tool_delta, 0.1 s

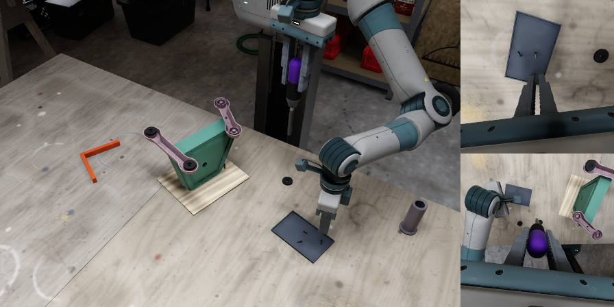R 147 546 791, 0 100 0, -75 0 66, 33. L 252 915 660, 3 100 -1, 36 -1 93, 8. Base. Camera 976, 0 70 72, 100 0 0

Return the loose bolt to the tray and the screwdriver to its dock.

R499499499500500500490 L499500500500500500501 B499534501
